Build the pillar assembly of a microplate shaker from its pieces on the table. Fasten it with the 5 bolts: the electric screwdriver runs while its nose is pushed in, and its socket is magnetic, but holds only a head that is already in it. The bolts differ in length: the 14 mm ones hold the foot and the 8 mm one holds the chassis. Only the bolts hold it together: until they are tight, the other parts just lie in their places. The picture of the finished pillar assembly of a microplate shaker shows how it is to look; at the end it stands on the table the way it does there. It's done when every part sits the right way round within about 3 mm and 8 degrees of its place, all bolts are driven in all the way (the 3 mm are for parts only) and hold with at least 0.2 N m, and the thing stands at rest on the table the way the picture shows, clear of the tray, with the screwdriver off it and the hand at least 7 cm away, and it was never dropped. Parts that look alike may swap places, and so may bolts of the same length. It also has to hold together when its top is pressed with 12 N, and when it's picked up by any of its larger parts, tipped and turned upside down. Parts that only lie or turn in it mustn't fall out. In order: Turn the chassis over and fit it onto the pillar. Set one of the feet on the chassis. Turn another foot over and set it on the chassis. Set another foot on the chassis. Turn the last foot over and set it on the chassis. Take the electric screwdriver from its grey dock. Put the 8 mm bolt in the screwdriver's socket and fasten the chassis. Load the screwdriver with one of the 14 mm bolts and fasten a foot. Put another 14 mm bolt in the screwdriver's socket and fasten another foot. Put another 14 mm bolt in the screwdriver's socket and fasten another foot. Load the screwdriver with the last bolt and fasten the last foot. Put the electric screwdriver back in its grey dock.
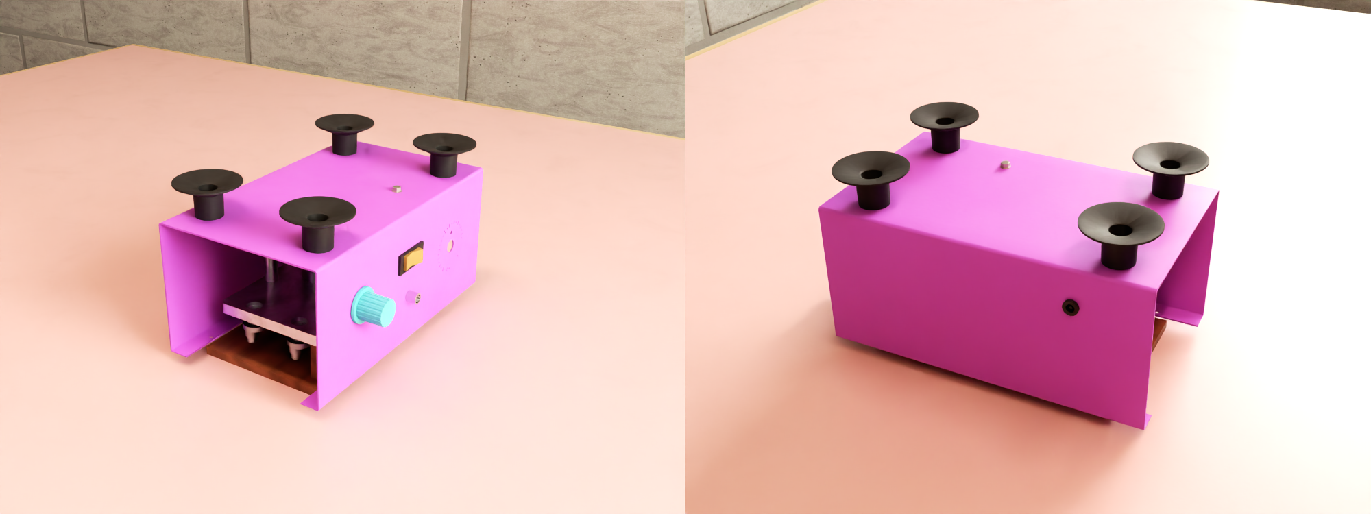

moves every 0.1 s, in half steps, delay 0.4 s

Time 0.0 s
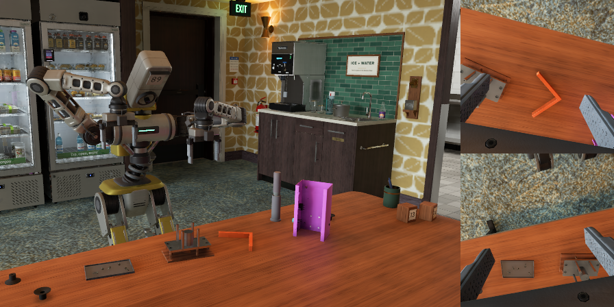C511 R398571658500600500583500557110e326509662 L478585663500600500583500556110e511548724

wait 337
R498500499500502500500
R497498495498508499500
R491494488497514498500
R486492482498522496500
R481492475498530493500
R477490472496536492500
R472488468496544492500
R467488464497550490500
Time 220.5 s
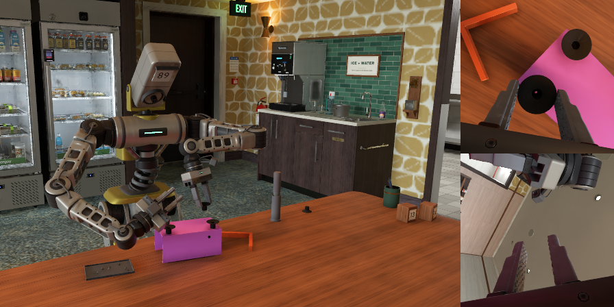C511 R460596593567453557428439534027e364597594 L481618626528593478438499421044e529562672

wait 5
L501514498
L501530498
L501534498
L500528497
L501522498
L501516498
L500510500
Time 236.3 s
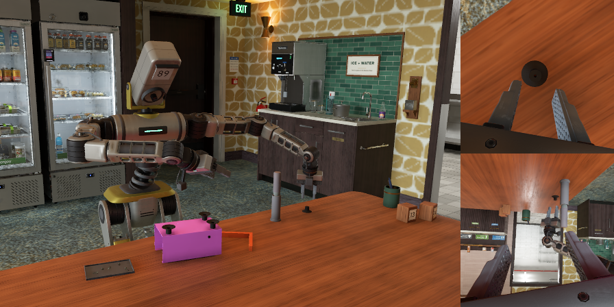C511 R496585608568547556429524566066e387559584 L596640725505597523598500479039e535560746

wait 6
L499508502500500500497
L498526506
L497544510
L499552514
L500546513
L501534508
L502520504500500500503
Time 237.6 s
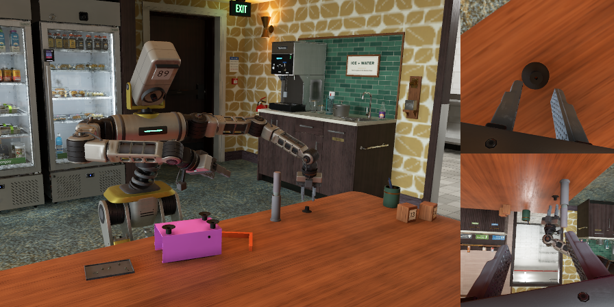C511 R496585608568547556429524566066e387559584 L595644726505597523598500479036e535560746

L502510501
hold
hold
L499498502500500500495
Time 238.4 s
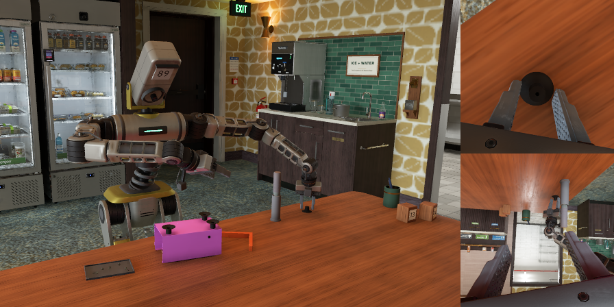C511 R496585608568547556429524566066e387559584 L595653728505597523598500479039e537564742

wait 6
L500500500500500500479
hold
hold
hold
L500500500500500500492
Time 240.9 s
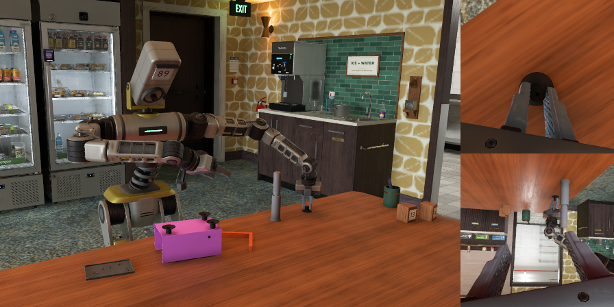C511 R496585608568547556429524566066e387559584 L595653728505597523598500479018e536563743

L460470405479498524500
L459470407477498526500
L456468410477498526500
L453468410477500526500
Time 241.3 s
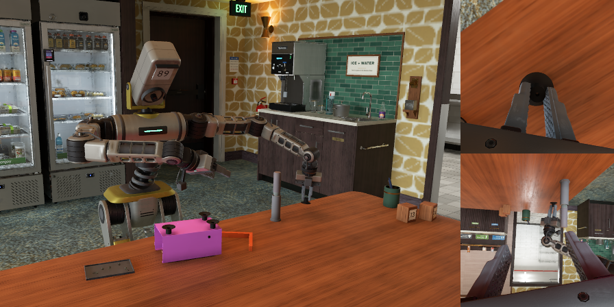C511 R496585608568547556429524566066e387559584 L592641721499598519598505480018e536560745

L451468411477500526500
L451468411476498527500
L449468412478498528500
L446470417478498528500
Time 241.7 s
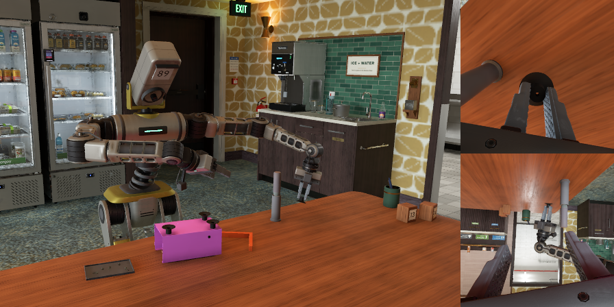C511 R496585608568547556429524566066e387559584 L583634701481598503596519479018e538562740

L442468419476498527500
L439466419476498527500e504500482
L439464422476498527500
L438462424476498527500
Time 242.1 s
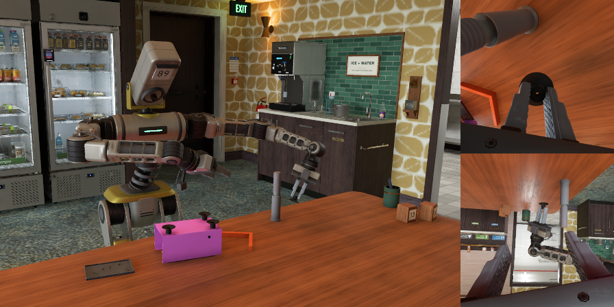C511 R496585608568547556429524566066e387559584 L571626680460590485590536475018e540563734

L438462426476498527500
L438460426476498527500
L437462431476498527500
L433460433476498527500
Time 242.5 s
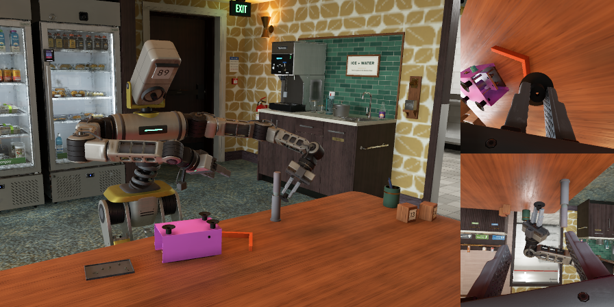C511 R496584608568547556429525566066e387558584 L558618663443577470582548468018e540564730

L434460435476498527500
L435458437475498529500
L434460441475498529500
L432460444476498527500e501512486
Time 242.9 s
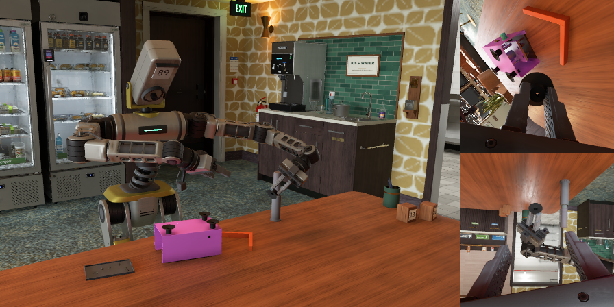C511 R496585608568547556429524566066e387558584 L546611649431560459573557461018e541566727

L432462447476498527500
L432460447476498527500
L432462454479498527500
L433464463480498525500
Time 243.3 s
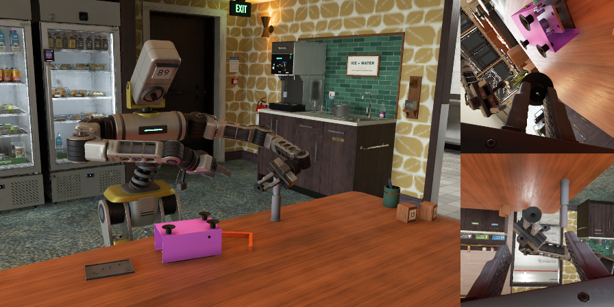C511 R496585608568547556429524566066e387558584 L530601633421533449559564450018e541570724

L445472473482500519500
L462480480487500513500
L479488488494500508500
L491496495
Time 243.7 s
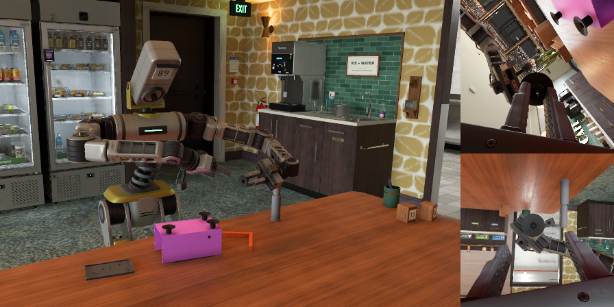C511 R496585608568547557429524566066e387558584 L515593622417508444547565440018e540574721

L497500500499500502500
hold
hold
hold
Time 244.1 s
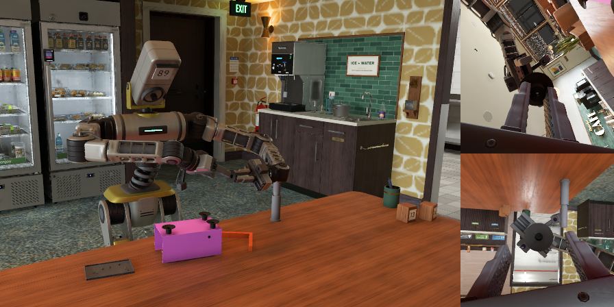C511 R496585608568547556429524566066e387558584 L506588618418494444540564434018e539578718

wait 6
R503502502500500500503
R513506515
R526510528502500501493
R534512534
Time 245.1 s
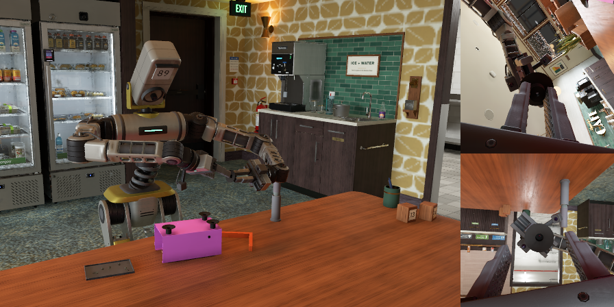C511 R496585608568547556429524566066e387558584 L506588618418493444539564434018e539578718

R534512531
R524512524
R518508516
hold
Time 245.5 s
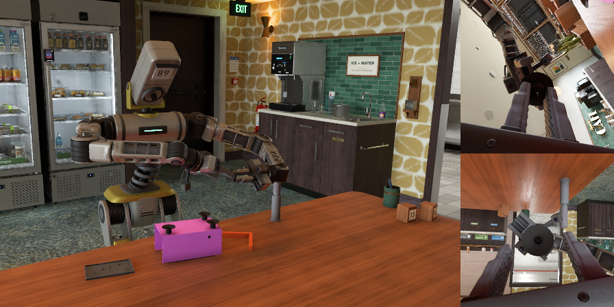C511 R500586612568546557429524566062e389559585 L506588618418493444539564434018e539578718

R503500502
hold
R500500500500500500477
hold
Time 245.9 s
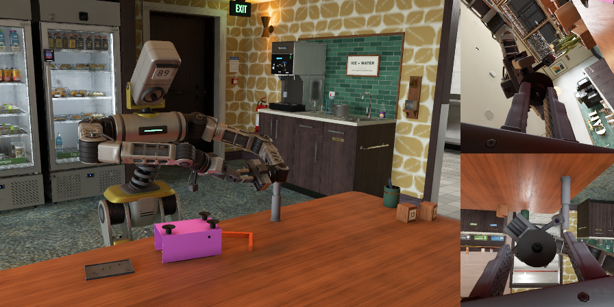C511 R505588617568547557428524566062e395560586 L506588618418493444539564434018e539578718

hold
hold
hold
R500500500500500500492
hold
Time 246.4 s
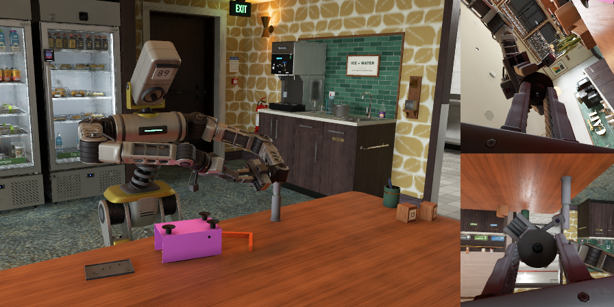C511 R505588616568547557429524566044e395560586 L506588618418493444539564434018e539578718

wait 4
L500500500500500500515
L500500500500500500509
hold
hold
R495498496
R479494481
R462490468497500500500
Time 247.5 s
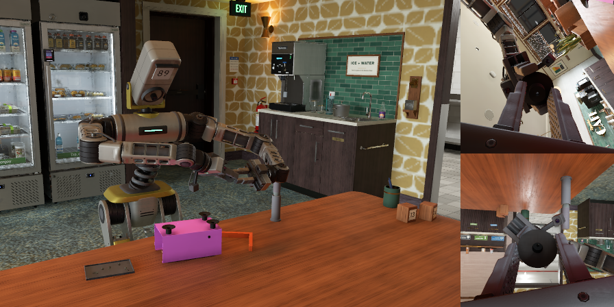C511 R505588617568547557429524566044e395560586 L506588618418493444539564434027e539578718

R448500469488496509500
R442516480478494516500
R445528493474492520500
R452532500473492522500
R452534503471492521500
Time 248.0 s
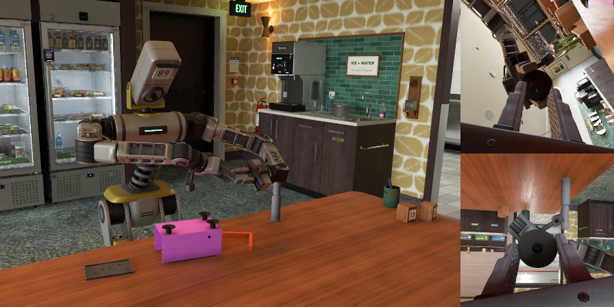C511 R502587614568547556429524566044e391559585 L506588618418493444539564434027e539578718

R451534505471492521500
R451530505471492521500
R451528505473492522500
R452530503472492523500
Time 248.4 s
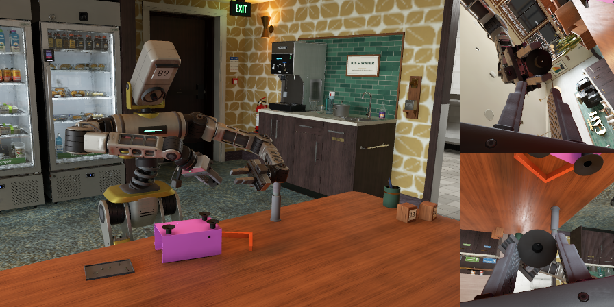C511 R490591610559562551423525559044e385551584 L506588618418493444539564434027e539578718

R452532503470492522500
R452530503471492521500
R452530503471492521500
R450530502473492522500
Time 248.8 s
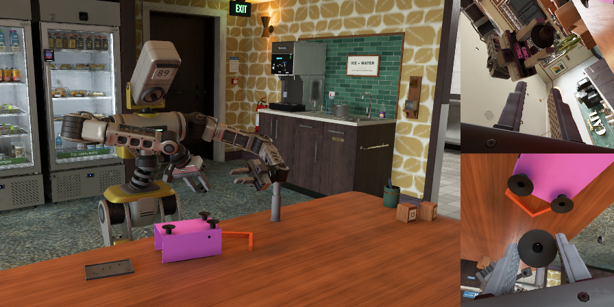C511 R478599611544582537416524548044e383541585 L506588618418493444539564434027e539578718

R450528502473492522500
R452526500471492521500
R452526500471492521500
R452528500471492521500
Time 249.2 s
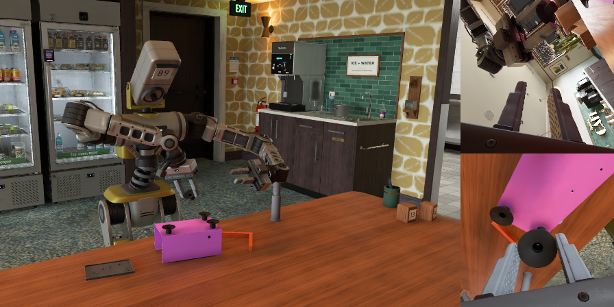C511 R468605612528594520410519538044e384533588 L506588618418493444539564434027e539578718

R452528500473492522500
R454524500474494520500
R460520502476494517500
R470514502483494512500
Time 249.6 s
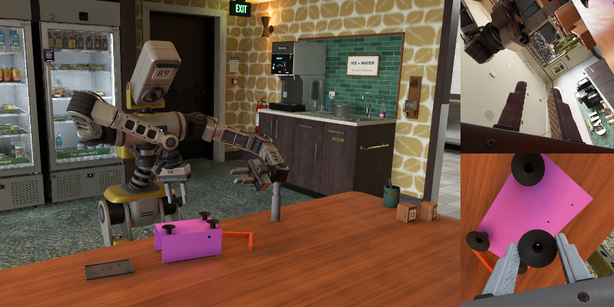C511 R457611612513599500405512529044e388526591 L506588618418493444539564434027e539578718

R482510501489496507500
R490504500495498503500
hold
hold
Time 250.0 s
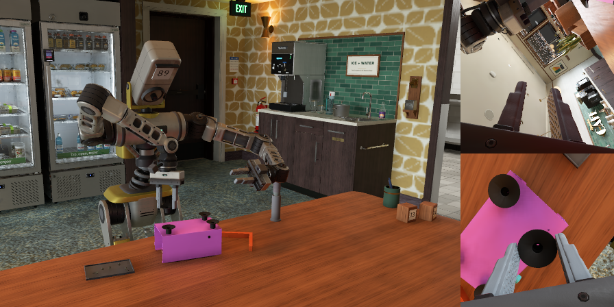C511 R447617612499598481403503523044e395521596 L506588618418493444539564434027e539578718

hold
hold
hold
hold
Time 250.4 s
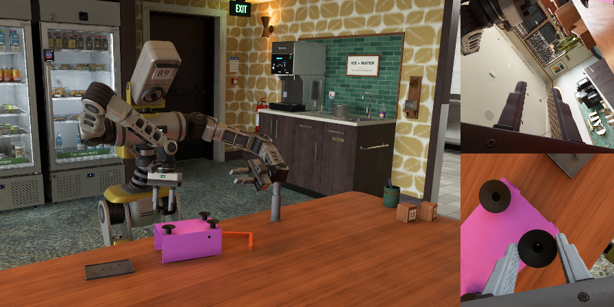C511 R445618612496597476402501521044e397520597 L506588618418493444539564434027e539578718

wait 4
R498510499
R498528499
R498538499
R500534500
R500526500
R500520500
R500512500
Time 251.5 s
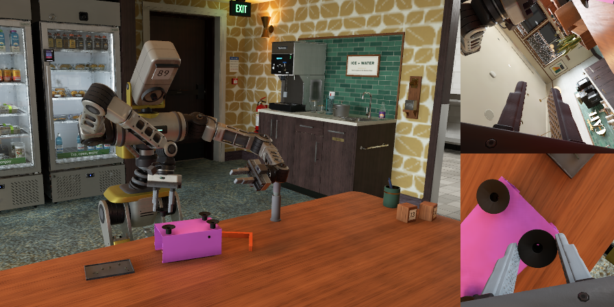C511 R445619612496597476402501521044e398522597 L506588618418493444539564434027e539578718

hold
R500500500500500500514
R500500500500500500512
hold
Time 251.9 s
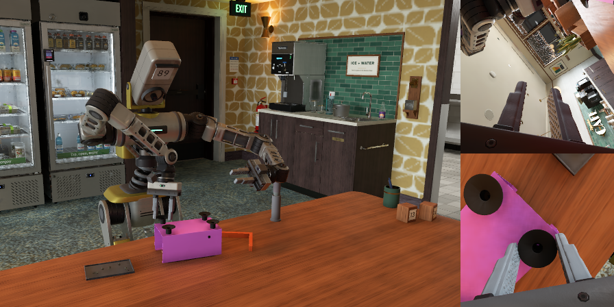C511 R445626612496597476402501521044e401525596 L506588618418493444539564434027e539578718

hold
hold
hold
hold
